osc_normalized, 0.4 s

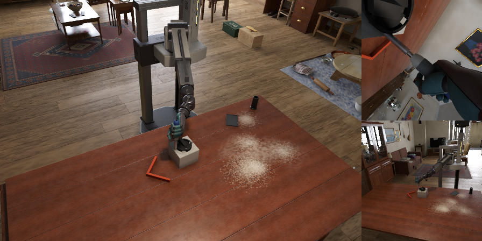R 765 -438 996, 2 -99 -12, 98 4 -19, 0, tips 35 65 102, 19 34 78, 5 29 74, -8 26 68, -20 28 65. Base. Camera 1615 -844 1919, -65 38 -66, 47 88 3

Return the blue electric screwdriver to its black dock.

[-0.004, 0.001, 0.028, 0.000, 0.000, 0.000, 1.00, 0.000, 0.000, 0.000, 0.000, 0.000, 0.000, 0.000, 0.000, 0.000, -0.007, 0.000, -0.004, 0.002, 0.006, 0.000, 0.000, 0.000, 0.000]
